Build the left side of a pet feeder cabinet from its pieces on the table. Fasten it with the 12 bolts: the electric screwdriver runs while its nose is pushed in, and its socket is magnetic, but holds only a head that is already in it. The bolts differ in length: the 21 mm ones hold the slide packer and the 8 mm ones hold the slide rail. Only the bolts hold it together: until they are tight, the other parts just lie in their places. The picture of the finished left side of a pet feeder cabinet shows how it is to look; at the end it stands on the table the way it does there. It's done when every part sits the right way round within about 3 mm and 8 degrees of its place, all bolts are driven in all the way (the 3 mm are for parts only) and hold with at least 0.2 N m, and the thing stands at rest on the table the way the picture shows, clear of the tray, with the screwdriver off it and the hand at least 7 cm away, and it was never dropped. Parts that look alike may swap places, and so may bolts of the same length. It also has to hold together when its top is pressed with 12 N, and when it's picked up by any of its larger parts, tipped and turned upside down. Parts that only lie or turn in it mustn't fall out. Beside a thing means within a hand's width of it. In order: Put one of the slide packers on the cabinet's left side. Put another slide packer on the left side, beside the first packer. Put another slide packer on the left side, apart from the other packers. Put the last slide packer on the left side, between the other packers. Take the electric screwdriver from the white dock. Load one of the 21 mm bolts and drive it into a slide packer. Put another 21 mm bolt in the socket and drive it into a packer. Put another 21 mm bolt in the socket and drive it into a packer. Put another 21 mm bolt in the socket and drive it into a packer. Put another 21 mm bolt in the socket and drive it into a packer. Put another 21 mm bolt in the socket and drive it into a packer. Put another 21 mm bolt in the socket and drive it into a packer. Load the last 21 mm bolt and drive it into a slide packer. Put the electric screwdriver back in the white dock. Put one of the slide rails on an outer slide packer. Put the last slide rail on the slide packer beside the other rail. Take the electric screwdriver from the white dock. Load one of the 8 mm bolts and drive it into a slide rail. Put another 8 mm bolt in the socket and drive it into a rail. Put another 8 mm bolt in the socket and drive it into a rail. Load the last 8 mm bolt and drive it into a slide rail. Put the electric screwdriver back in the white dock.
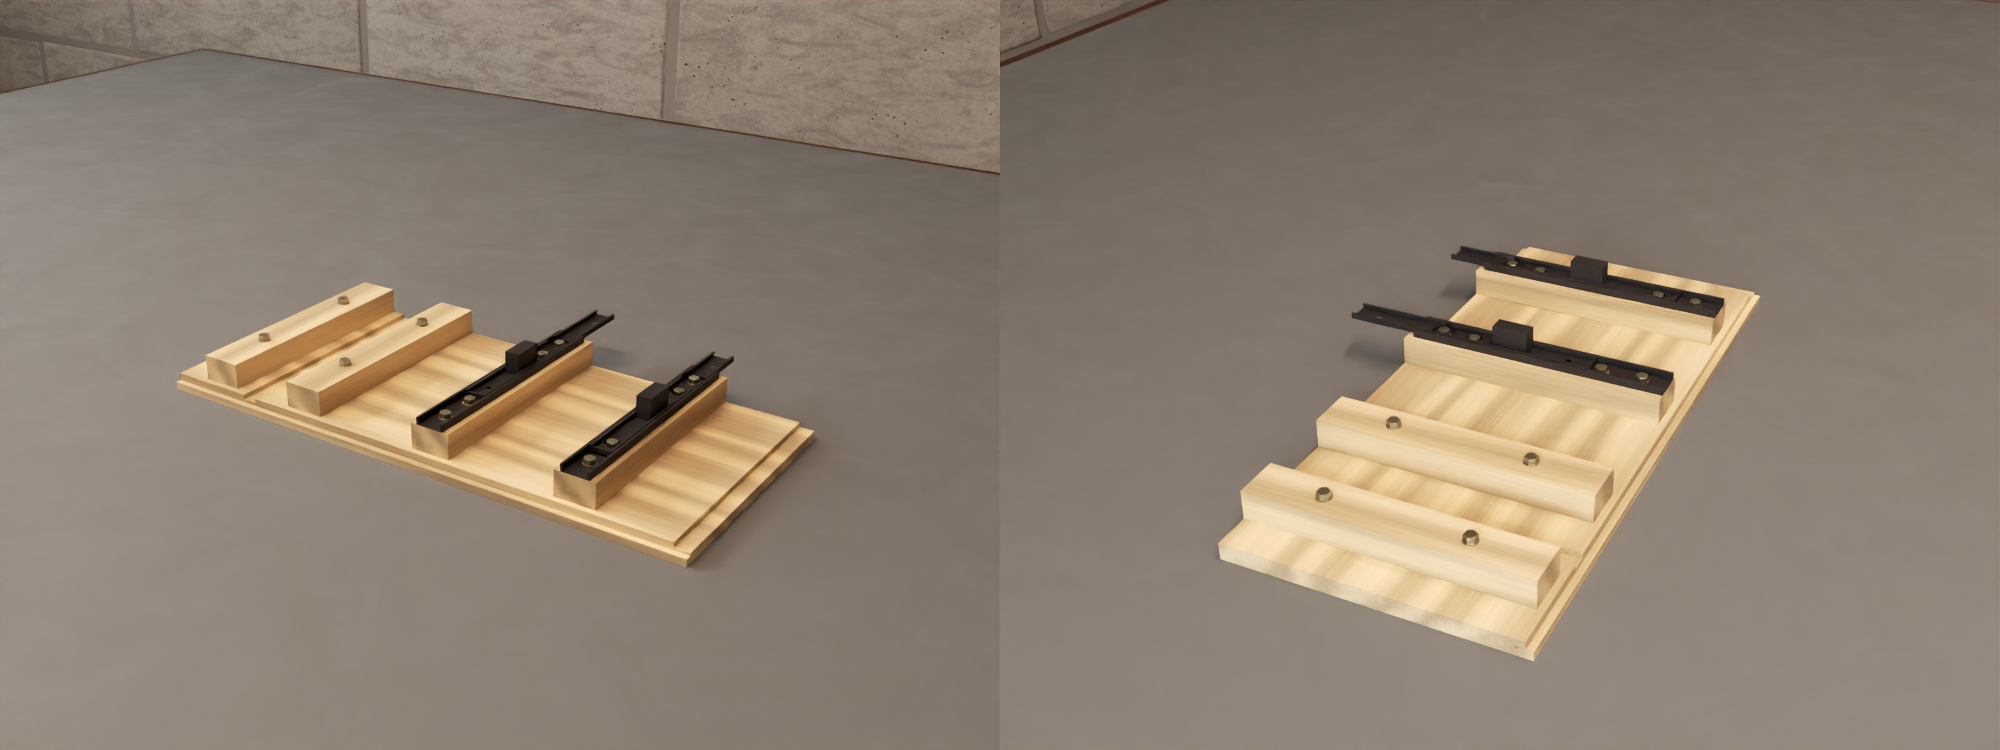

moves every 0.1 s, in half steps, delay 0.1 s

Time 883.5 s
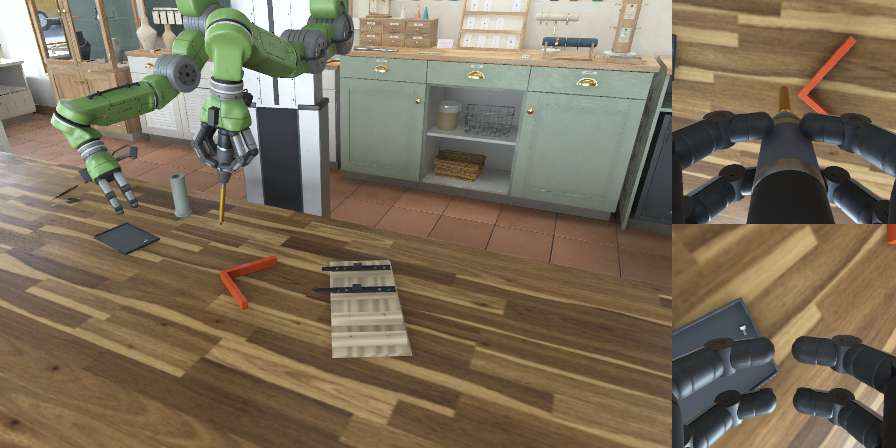C527 R377626513543584468524455414009t518487631i518513631m482513630r482487631e394557591 L448589478482598510590520462014t519516630i518486631m482491629r482511629e486540544

R500510490543584493500 L584518462495498491500i498508495m498502499r498496498
R501510493541584494500 L583516463495498491500i498508495m498502499r498496498e516518480
R502510494538586497500 L583516463496498492500i498508495m498502499r498496498
R505512494535586497500 L581518462496498492500i498508495m498502499r498496498
R505510494531588499500 L579518461495496491500i498508495m498502499r498496498
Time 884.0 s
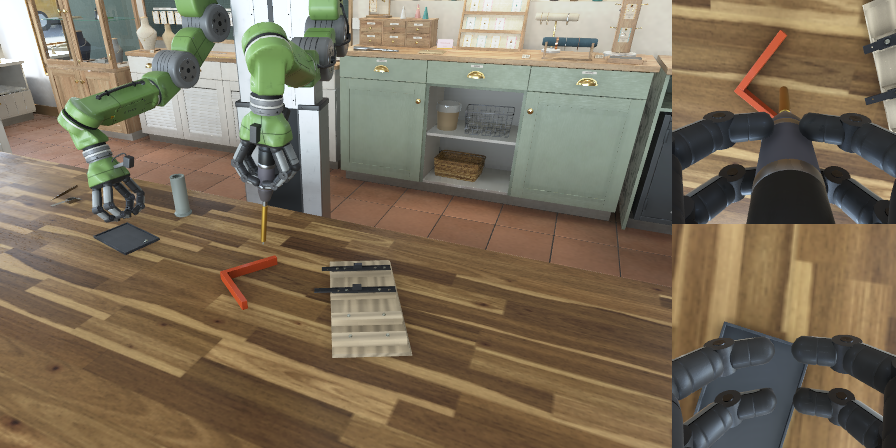C527 R377629510525594476453490412009t518487631i518513631m482513630r482487631e395554589 L470595468488599507592514463014t519516630i518486631m482491629r482511629e491544538

R505512497528590500500 L579520461495498491500t500496497i498508495m498502499r498496498
R506512502527592501500 L579518461493498492500i498508495m498502499r498496498
R508512503524592501500 L581518462495498491500i498508495m498502499r498496498
R508512506522592505500 L577518464495498491500i498508495m498502499r498496498
R509512507518592506500 L566518468495498493500i498508495m498502499r498496498
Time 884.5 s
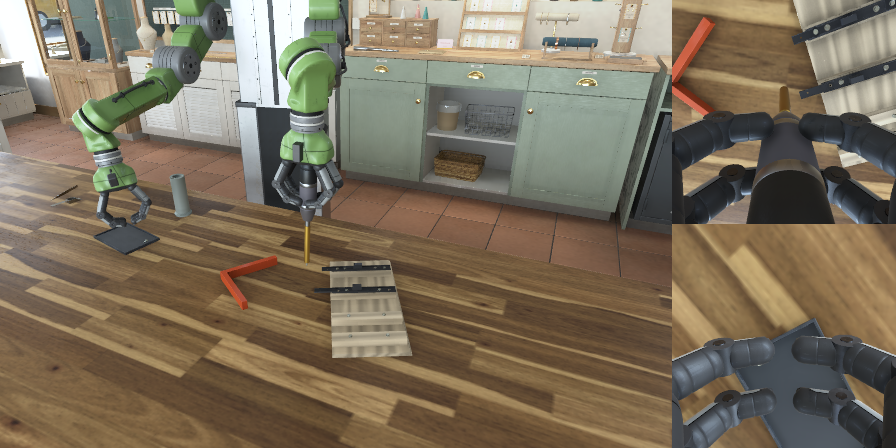C527 R379633509509599486404505472009t518487631i518513631m482513630r482487631e397551588 L491601457495600504593506465014t519516629i518486631m482491629r482511629e496546531

R508512509515592507500 L553518475497498495500i498508495m498502499r498496498
R507512508509590507500 L531516486495498496500i498508495m498502499r498496498
R505516507507584508500 L513514493i498508495m498502499r498496498
R503522505505566507500 L503508500i498508495m498502499r498496498
R500526503503546505500 L499502502i498508495m498502499r498496498
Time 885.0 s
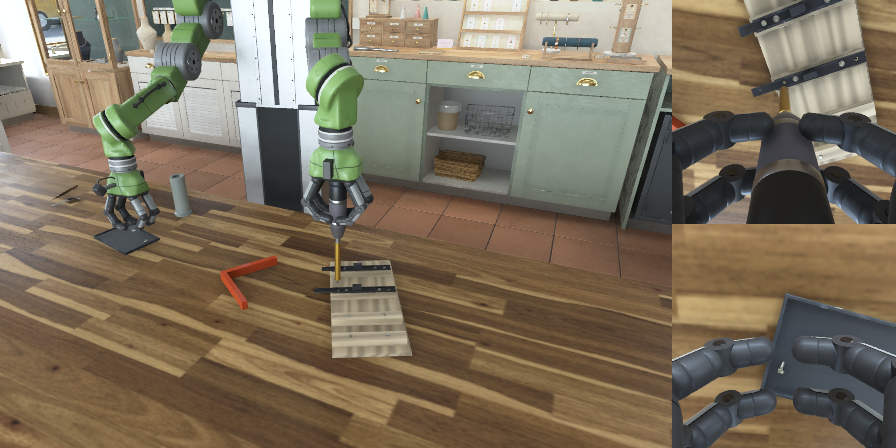C527 R380637510496600496412498548009t518487631i518513631m482513630r482487631e398550587 L501606452498600502594502466014t519515629i518486630m482491629r482511629e499547529

R499522502500524503500 Li498508495m498502499r498496498
R500518503 Li498508495m498502499r498496498
Li498508495m498502499r498496498
R500502503500500500500 Li498508495m498502499r498496498
Li498508495m498502499r498496498
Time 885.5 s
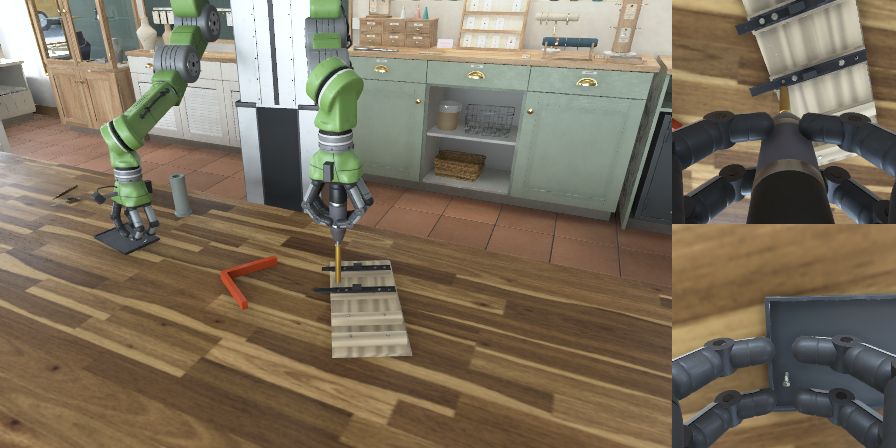C527 R380642510493600497421496561009t518487631i518513631m482513630r482487631e398551585 L501607452498600501594502466014t519515629i518486630m482491629r482511629e499548529

Li498508495m498502499r498496498
Li498508495m498502499r498496498
Li498508495m498502499r498496498
Li498508495m498502499r498496498
Li498508495m498502499r498496498
Lt499497498i498508495m498502499r498496498
Li498508495m498502499r498496498
Li498508495m498502499r498496498
